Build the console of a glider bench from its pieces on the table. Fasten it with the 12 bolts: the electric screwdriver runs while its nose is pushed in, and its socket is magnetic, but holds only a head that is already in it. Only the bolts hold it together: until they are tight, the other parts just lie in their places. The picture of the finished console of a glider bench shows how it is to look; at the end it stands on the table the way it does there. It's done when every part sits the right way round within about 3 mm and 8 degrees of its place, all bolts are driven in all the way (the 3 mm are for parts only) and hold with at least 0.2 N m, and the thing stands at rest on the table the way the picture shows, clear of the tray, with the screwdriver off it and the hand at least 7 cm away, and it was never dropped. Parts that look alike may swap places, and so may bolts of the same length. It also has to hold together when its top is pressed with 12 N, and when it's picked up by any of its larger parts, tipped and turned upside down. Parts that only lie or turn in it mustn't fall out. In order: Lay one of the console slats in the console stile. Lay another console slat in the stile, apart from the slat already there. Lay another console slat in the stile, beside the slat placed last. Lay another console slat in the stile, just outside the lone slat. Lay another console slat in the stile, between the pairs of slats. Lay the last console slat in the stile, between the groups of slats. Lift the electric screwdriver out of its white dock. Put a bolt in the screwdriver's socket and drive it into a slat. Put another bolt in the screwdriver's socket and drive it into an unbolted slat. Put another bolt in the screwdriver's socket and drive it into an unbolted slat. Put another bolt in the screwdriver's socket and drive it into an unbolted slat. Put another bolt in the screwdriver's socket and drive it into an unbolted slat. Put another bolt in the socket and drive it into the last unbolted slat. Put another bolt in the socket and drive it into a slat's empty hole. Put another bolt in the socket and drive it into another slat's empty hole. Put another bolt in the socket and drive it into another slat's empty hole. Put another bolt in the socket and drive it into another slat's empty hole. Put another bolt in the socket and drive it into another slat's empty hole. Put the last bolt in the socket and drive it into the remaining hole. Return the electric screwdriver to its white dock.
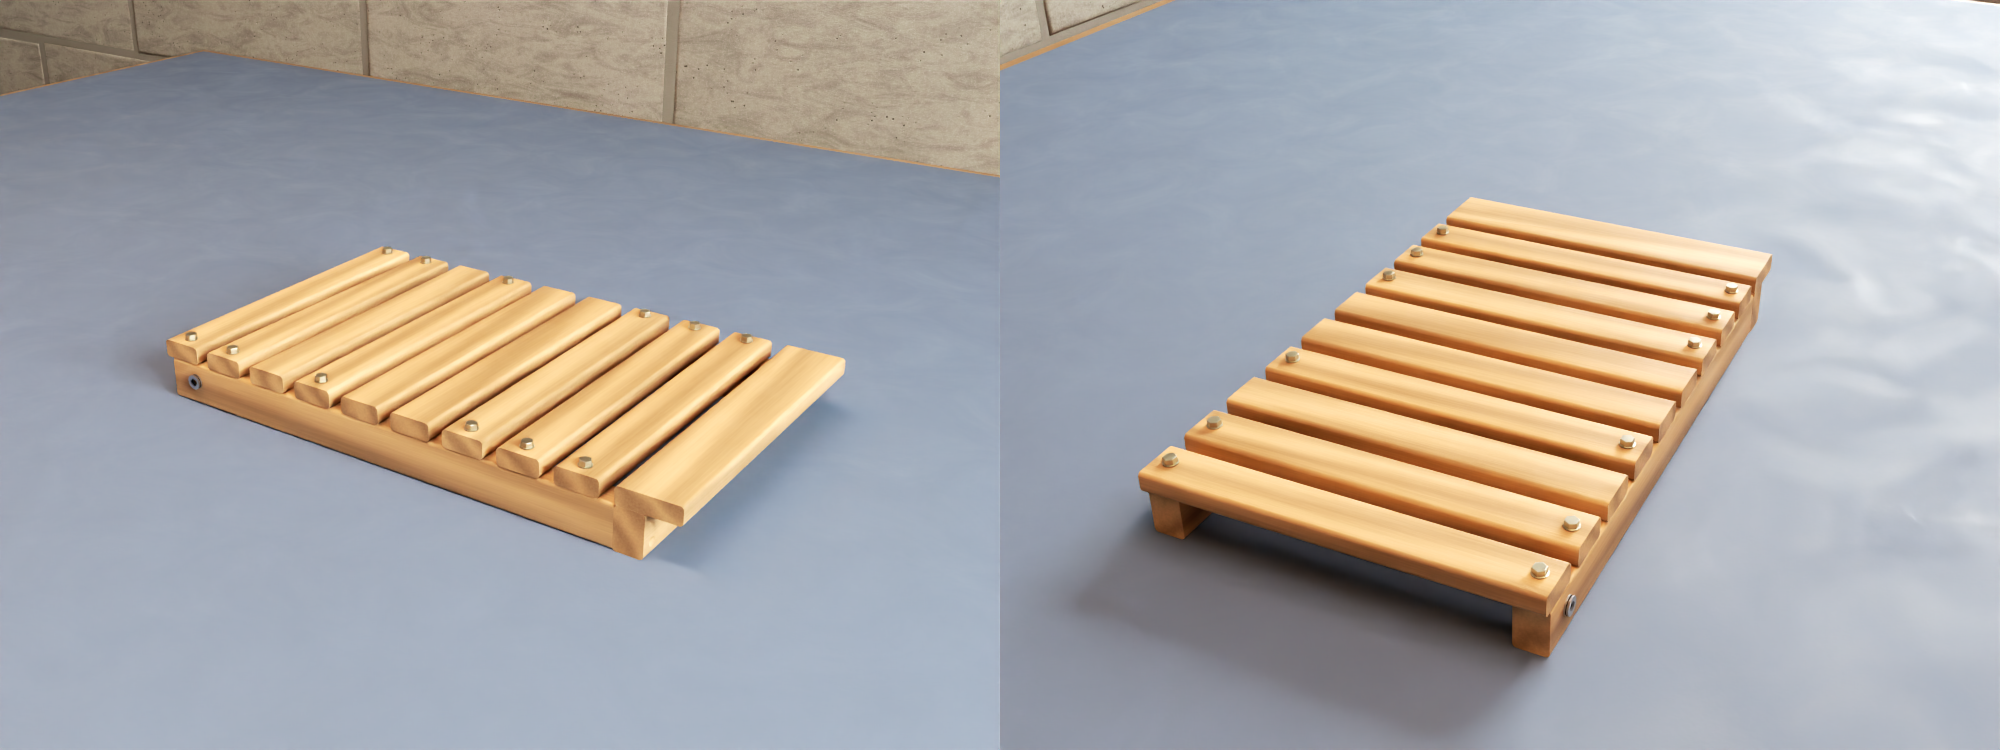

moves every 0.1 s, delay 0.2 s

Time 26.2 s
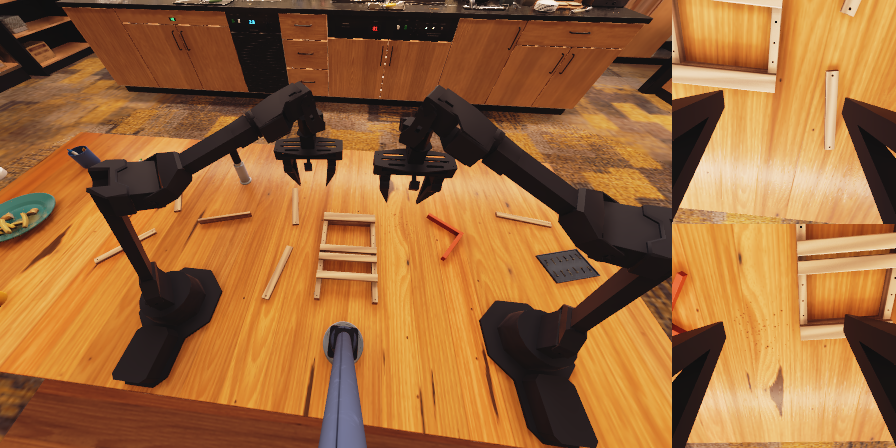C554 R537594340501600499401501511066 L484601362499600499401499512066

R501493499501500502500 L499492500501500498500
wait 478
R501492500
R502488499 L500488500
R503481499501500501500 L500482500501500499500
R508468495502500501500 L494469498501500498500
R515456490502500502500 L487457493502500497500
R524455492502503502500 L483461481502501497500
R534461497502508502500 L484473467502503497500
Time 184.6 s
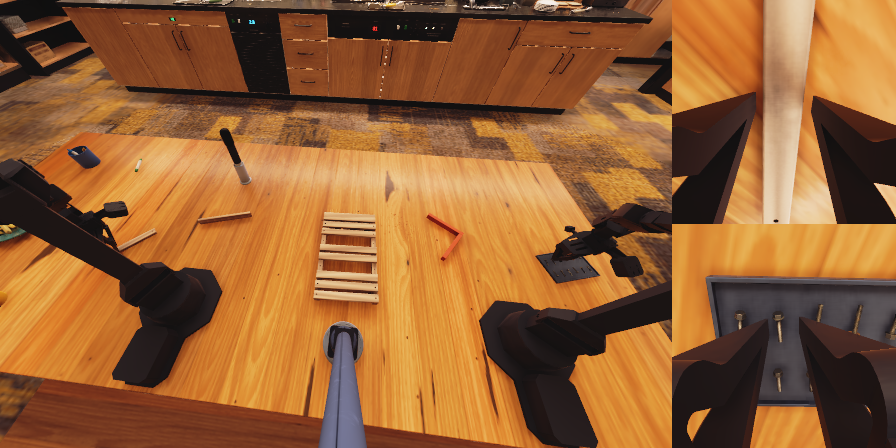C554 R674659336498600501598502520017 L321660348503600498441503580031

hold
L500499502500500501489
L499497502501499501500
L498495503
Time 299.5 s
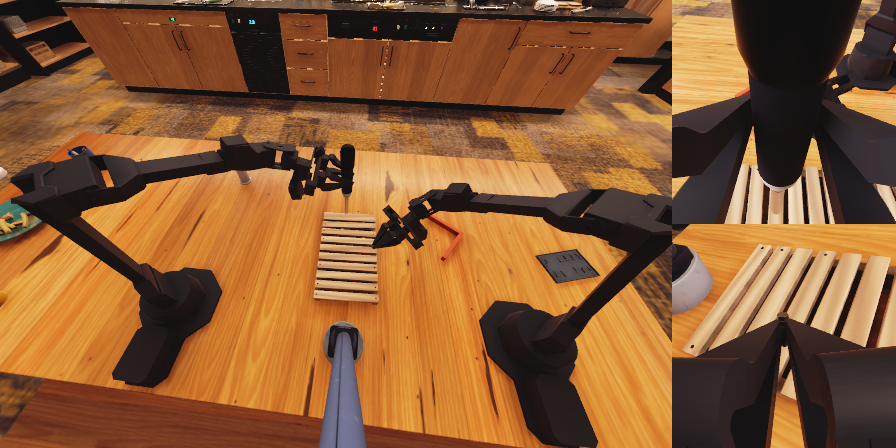C554 R527635334420544461464516592002 L511596359595530488485507401030

R525468498505522526500 L520474485502505497500
R520467504506519520500 L520475485502505497500
R511465509 L519475485501505497500
R504466510 L518474484501505497500
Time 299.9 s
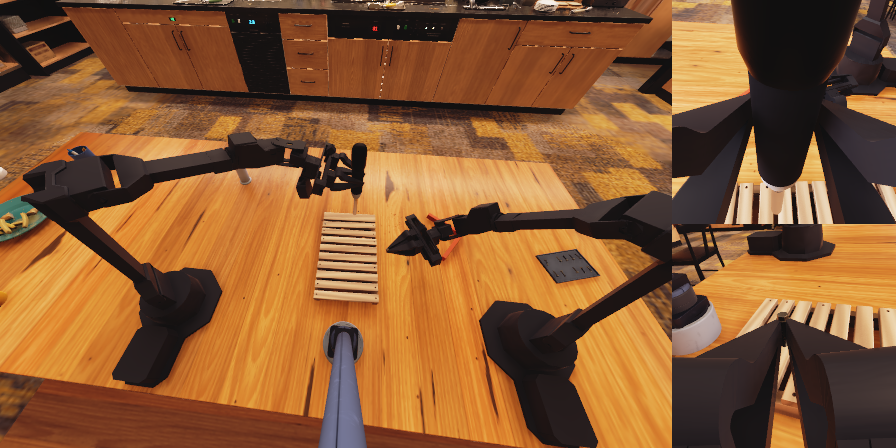C554 R534629330404516479479504598002 L517592355594530483480507402030

R499471510 L518474483502505497500
R497475509503501503500 L517474483502504497500
R497479507 L517474482502504497500
R498482505 L517475482501504497500
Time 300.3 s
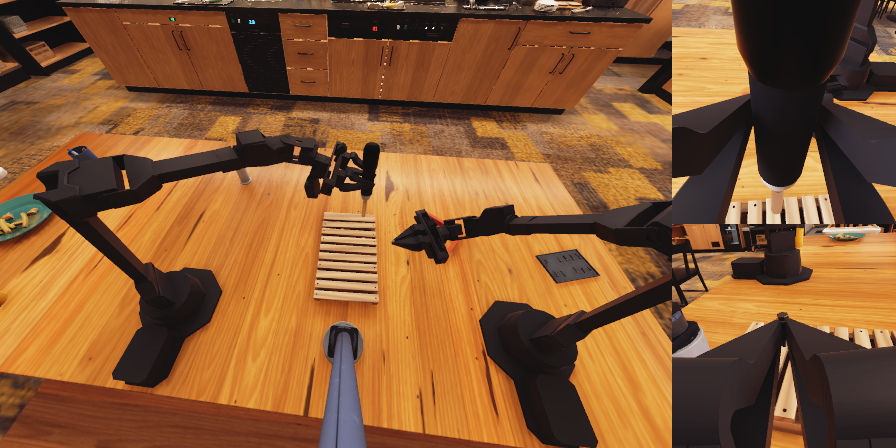C554 R536622332402510486486503599002 L523589350593531478475507403030

L518475482501504497500
R499486504 L518475482502504497500
L517474481502504496500
R499489503 L516474480502504496500
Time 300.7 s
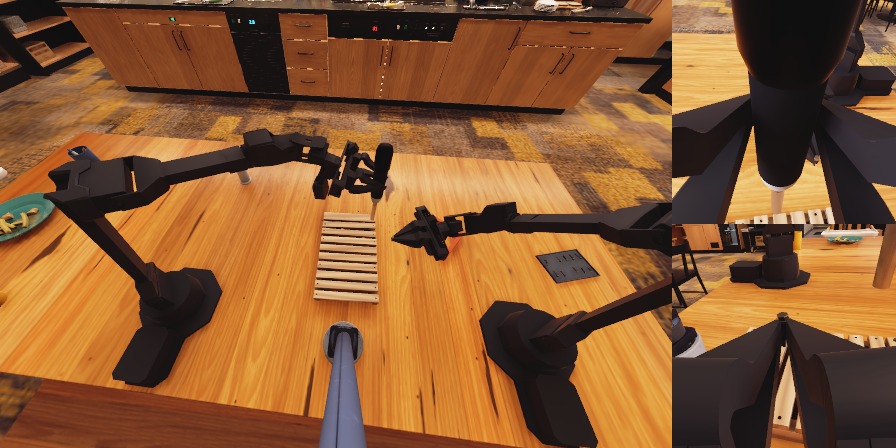C554 R536620333401510486486502599002 L528586345592531475471506404030

R499491502502500502500 L515475480501504496500
R499493501 L514475480501504497500
L514476480
L514477480501503496500
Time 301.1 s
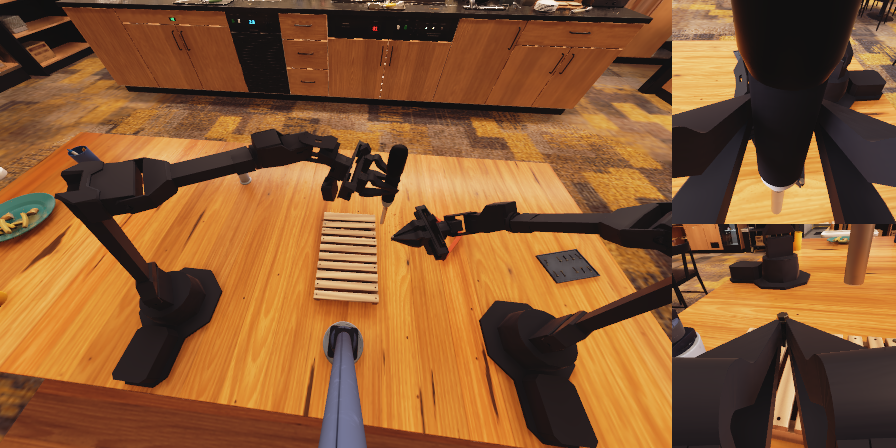C554 R536619333401510486486502599002 L533584339591531471468507406030

L512479482502503496500
L510482486
L507485491501501496500
L504487495
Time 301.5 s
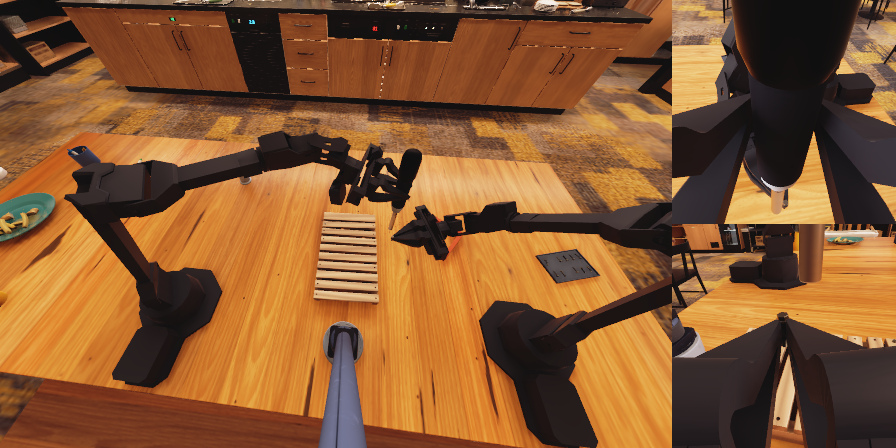C554 R536619333401510486486502599002 L537582333589531468464507407030

hold
L500483499
L498479499
L497476499
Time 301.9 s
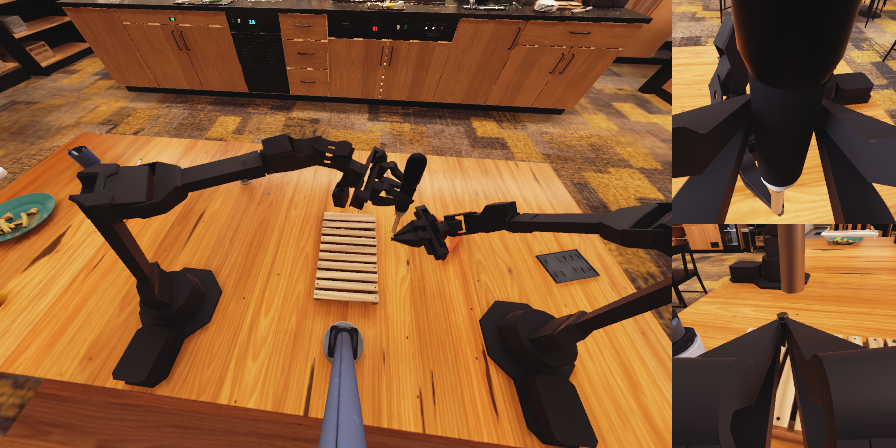C554 R536619333401510486486502599002 L538583332589532467463508407030

L497476499500500495500
L497475499501500495500
hold
L497476499
hold
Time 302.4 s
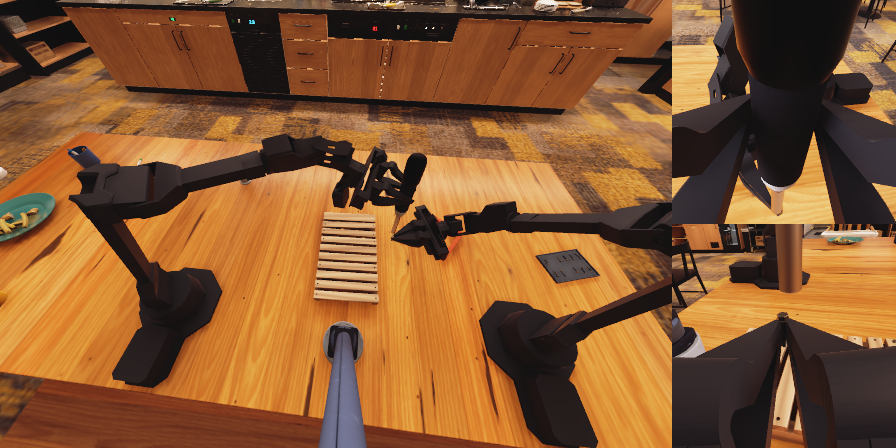C554 R536619333401510486486502599002 L538583331589532467463507407030

hold
hold
hold
hold
hold
hold
hold
hold
L497476499
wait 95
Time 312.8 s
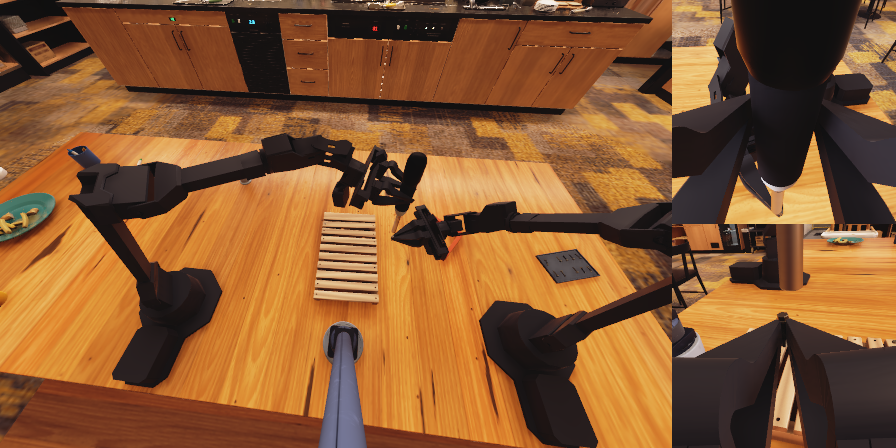C554 R536619333401510486486502599002 L538582331589531467463507407030

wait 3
R500490502
R500485504502501502500
R500482505
R499479505504501502500
R499480505
R499482504
R499481503503500503500 L497480499
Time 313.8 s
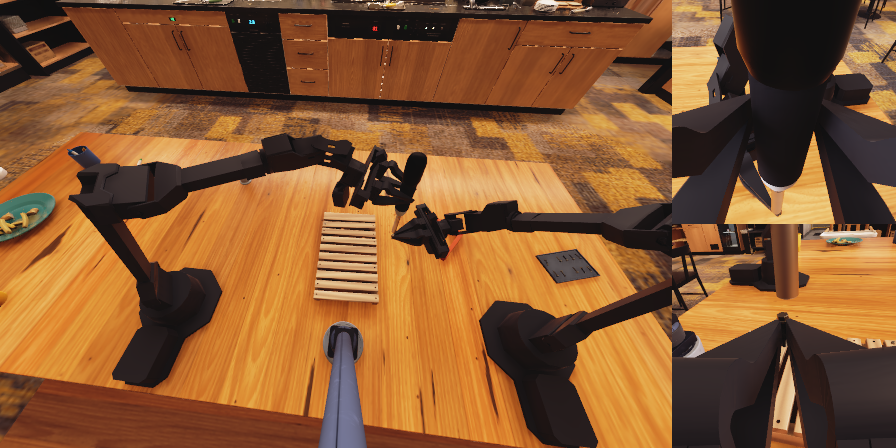C554 R536618334401509486487503599002 L538582331589531467463507407030

R498478503503500505500 L496484499501500497500
R498474503504500506500 L496489499501500498500
R498470503504500507500 L496493499501500499500
R498468503504500508500 L496495499
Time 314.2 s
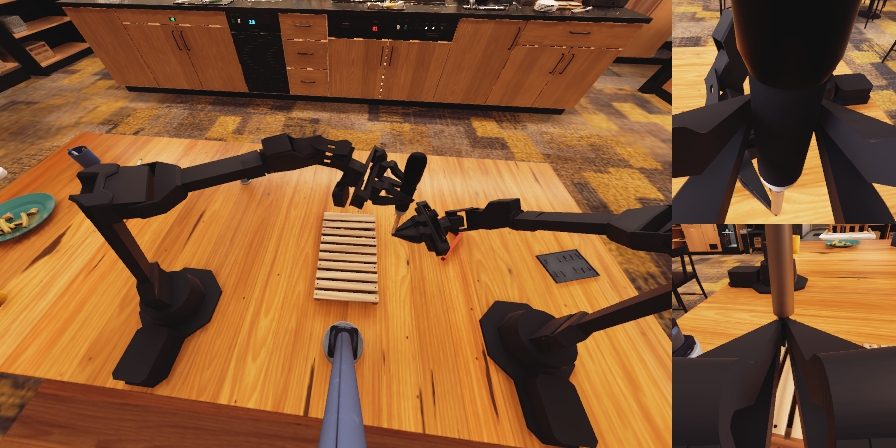C554 R535616334401509487487502599002 L538582331589531467463508407030

R497468503
R497469502
hold
R498476501504501505500 L497492499
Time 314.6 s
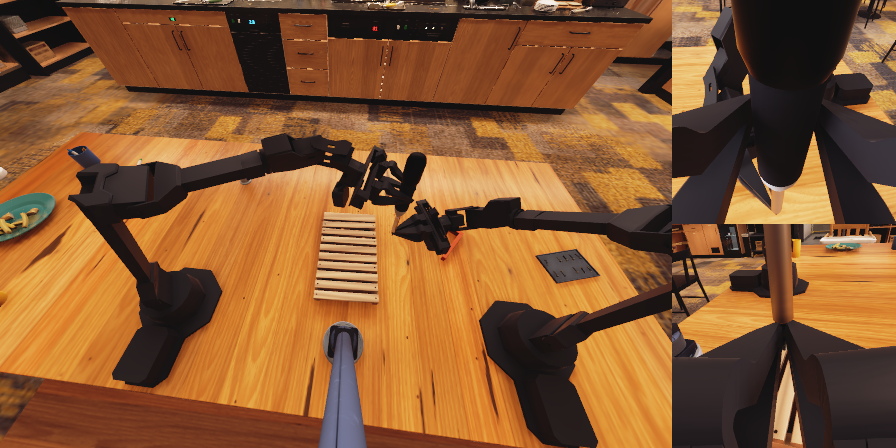C554 R535614334401508486486502599001 L538582332589531467463508407030

R499485500503500503500 L498488499501500498500
R500489500503500502500 L498487498
L498486498501500497500
R500488500
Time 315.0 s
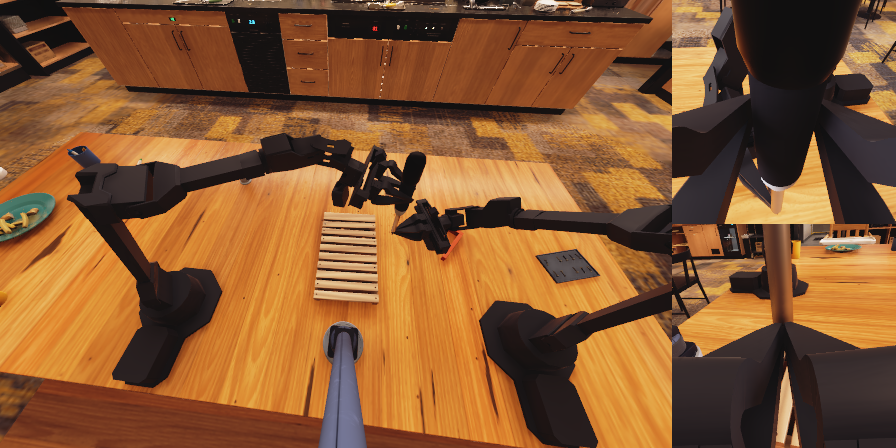C554 R535614334401508486486503599000 L538582332589531467463508407030

hold
hold
hold
hold
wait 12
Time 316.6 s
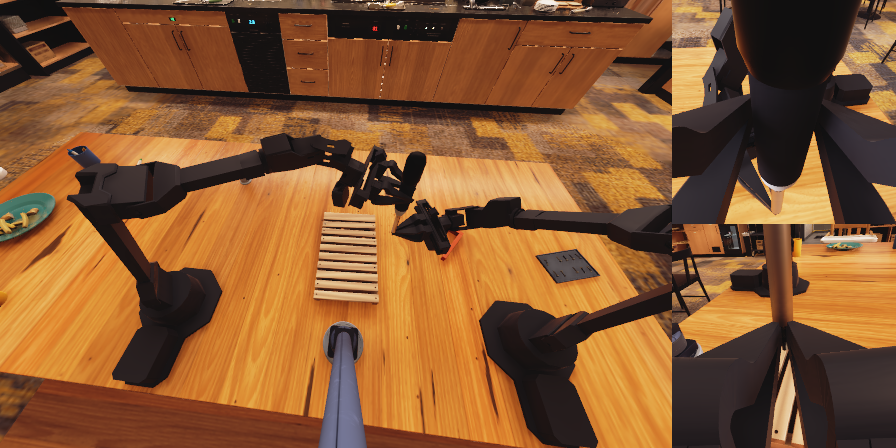C554 R535614334401508486486502599002 L538582331589531467463508407030

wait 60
R499487501502501503514
R499487501502501503512
hold
hold
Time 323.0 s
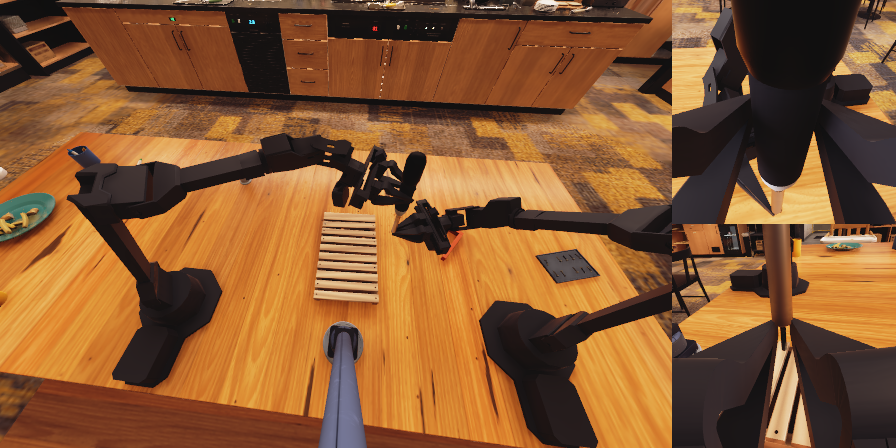C554 R535614334401508486486502599011 L538582331589531467463508407030

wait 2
R500488500 L497485502
R507490500502500502500 L498476501
R516493501502499501500 L497466502501499496500
R529493502 L488462509501498495500
R539494505502500500500 L476464518501496493500
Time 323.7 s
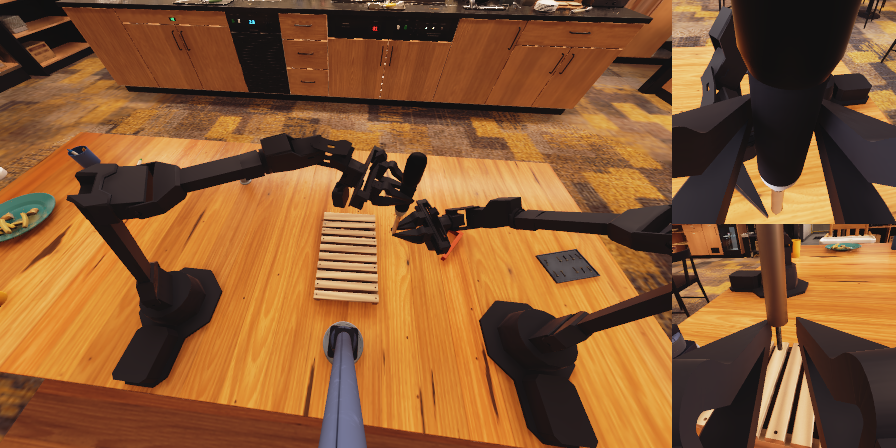C554 R536614334401508486486502599014 L538582331589532467463507407030

R547497511501502495500 L462475530502493493500
R553501518499504489500 L451483538502490493500
R558507524497507482500 L447493541501488494500
R562510526497509478500 L447502539500487495500
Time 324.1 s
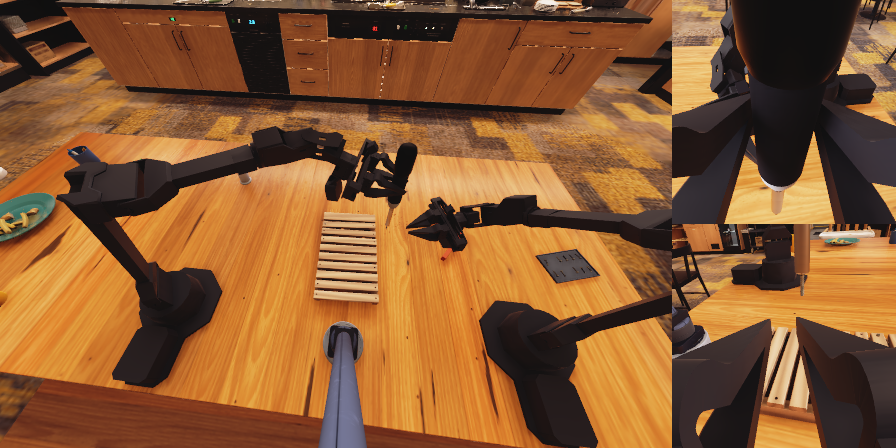C554 R547615337402511487487504599014 L533580337590531470466508406030

R565510527497511475500 L446507534500487496500
R568509525497513474500 L445510530500487496500
R570508522496515474500 L445512527500487496500
R570507518496517474500 L447516525500487496500
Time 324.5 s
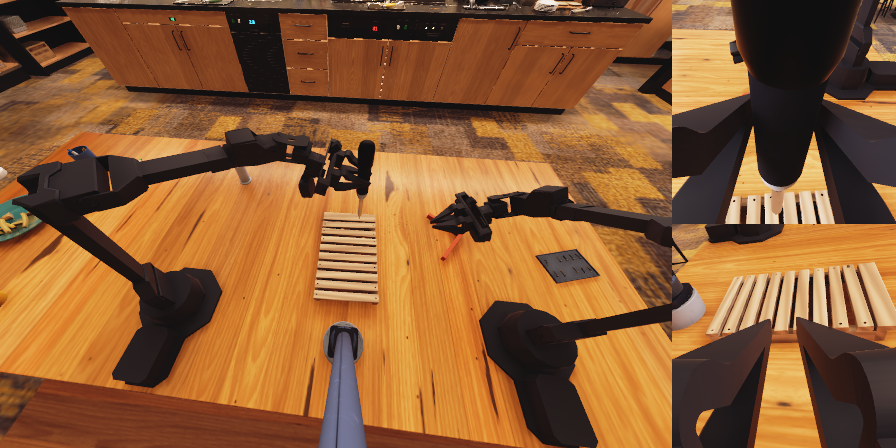C554 R567620344406534494499514599014 L517588350593531482479508403030

R571507515496518475500 L456524520500489497500
R571507513495519476500 L468532515499491497500
R572507510495520476500 L479530509
R572506508494522477500 L487523505
